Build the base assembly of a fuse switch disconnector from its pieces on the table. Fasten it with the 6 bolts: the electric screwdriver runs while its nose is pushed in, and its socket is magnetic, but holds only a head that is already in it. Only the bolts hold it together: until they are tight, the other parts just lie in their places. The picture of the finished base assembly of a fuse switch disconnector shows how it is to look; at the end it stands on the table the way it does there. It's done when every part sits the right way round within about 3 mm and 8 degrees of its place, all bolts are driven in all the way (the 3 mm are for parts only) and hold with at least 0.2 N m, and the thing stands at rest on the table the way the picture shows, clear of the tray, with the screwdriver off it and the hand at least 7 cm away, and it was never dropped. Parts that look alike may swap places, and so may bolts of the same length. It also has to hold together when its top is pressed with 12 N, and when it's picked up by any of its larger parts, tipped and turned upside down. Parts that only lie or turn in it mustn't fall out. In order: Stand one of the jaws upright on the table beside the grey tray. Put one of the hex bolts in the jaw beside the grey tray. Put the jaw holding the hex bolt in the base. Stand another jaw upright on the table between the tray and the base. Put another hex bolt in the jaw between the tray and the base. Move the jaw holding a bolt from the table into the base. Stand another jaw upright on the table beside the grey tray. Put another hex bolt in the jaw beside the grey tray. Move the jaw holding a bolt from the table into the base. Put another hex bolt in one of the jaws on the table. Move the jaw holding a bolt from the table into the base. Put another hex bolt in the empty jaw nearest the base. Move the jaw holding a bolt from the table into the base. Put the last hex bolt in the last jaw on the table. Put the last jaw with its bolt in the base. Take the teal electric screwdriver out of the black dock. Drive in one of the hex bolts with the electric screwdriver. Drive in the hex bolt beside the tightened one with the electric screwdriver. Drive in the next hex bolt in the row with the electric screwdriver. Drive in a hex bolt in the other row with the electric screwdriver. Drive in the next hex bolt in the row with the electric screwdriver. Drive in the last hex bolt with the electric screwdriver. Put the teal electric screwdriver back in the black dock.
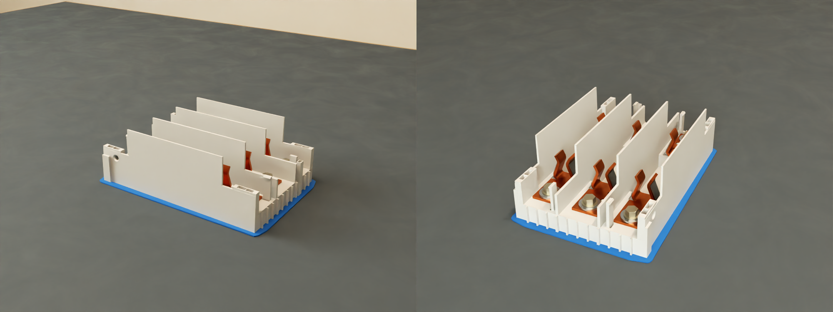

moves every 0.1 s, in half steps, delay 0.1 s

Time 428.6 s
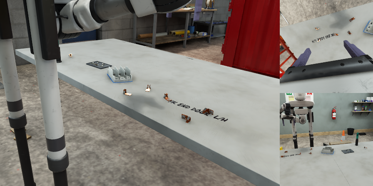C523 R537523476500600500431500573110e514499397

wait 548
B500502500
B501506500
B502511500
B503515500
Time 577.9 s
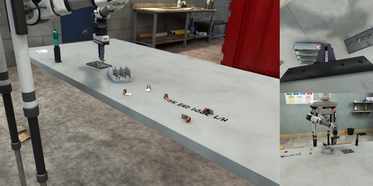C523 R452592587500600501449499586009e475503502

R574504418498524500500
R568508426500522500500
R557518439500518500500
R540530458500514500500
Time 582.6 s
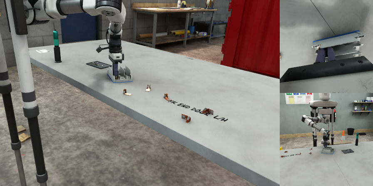C523 R470609566501600501469499595009e471511485

hold
R502500498500500500500
R500500498
R500498498
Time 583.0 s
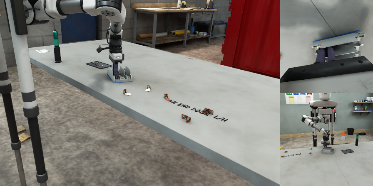C523 R470609566500600501469499595009e471511484

hold
hold
hold
hold
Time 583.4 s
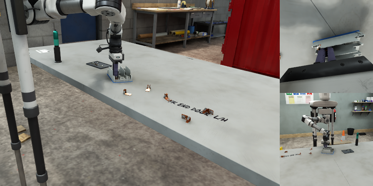C523 R470609566500600501469499595009e471511484

hold
hold
hold
hold
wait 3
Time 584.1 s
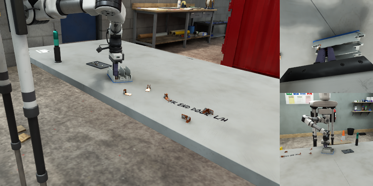C523 R470609566500600501469499595009e471511484

hold
hold
hold
hold
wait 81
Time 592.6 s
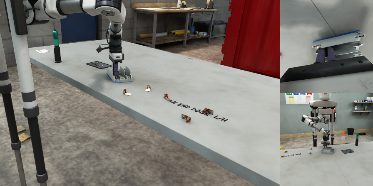C523 R470609566501600501469499595009e471511484

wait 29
R500500500500500500515
R500500500500500500505
hold
hold
hold
hold
hold
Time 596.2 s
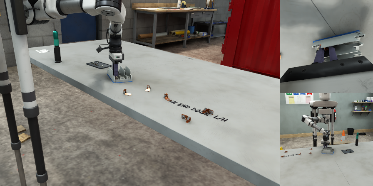C523 R470609566500600501469499595014e471511484

hold
hold
R500494500
R500486500
